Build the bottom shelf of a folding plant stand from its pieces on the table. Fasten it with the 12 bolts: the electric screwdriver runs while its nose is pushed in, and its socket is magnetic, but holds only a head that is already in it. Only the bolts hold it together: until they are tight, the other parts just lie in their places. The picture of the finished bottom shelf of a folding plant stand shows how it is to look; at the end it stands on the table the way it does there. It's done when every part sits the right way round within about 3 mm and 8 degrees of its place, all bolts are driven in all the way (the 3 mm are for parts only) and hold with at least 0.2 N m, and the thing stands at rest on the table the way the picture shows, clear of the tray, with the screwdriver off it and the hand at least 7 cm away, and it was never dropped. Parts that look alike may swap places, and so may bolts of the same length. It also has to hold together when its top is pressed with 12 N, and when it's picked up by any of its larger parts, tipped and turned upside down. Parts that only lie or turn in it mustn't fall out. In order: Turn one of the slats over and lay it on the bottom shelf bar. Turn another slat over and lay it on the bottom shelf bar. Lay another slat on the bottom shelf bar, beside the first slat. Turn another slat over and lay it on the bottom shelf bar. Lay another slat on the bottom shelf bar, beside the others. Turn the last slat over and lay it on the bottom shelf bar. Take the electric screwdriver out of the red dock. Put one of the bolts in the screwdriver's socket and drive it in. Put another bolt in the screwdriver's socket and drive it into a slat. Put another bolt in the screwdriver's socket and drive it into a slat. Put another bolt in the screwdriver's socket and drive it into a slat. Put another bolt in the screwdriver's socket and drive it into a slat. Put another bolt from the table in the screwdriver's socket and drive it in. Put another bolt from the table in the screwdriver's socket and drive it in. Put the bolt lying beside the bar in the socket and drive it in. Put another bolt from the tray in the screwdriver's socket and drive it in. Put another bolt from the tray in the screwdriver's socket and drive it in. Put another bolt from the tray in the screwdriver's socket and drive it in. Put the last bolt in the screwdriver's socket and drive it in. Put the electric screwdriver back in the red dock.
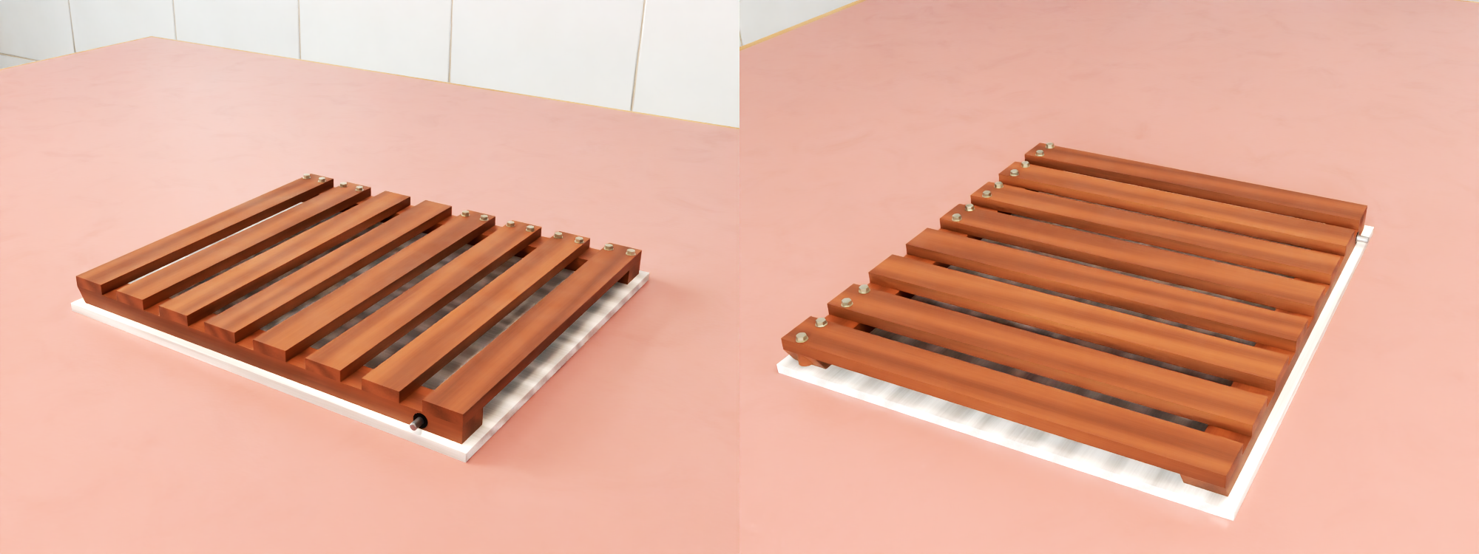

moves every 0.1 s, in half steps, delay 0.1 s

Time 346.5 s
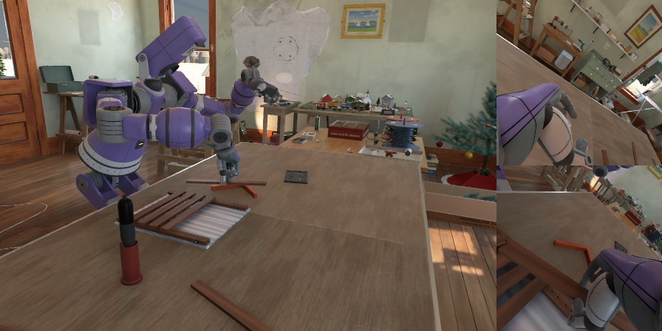C516 R482600519504600493518506598011t517528607i518564608m507545563r490543556e408546489 L517538599480534408403478513023t517479606i517427607m506456574r490460566e475567696

R438504497498464502500e471494490
R438502497498464502500
R442502498498464502500
R442504498498464502500
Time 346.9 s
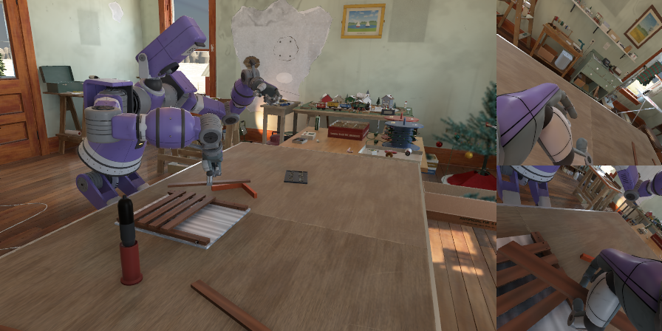C516 R469600518506600492491508599011t517528607i518564608m507545563r490543556e401546487 L517538599480534408403478513023t517479606i517427607m506456574r490460566e475567696

R442502496498464502500
R438500495498462502500
R440500495498464502500
R438502495498462502500
